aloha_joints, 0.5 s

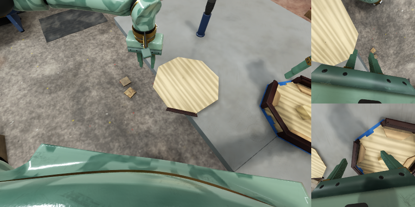R joints 73 67 -55 81 121 -116 -128, 520 -479 114, 1 9 -100, -4 -100 -9, 100. L joints 109 23 -108 95 -111 89 -137, 518 90 102, 0 1 -100, 0 100 1, 34. Torso joints 239. Base. Camera 170 8 491, 43 6 -90, 14 -99 0
[1.909, 0.404, -1.885, 1.650, -1.936, 1.557, -2.386, 0.31, 1.268, 1.166, -0.957, 1.414, 2.112, -2.022, -2.241, 0.91, 0.239, 0.000, 0.000, 0.000]

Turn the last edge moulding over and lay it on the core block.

[1.874, 0.413, -1.851, 1.686, -1.985, 1.560, -2.024, 0.31, 1.309, 1.100, -1.026, 1.436, 2.107, -2.013, -1.832, 0.33, 0.239, 0.000, 0.000, 0.000]
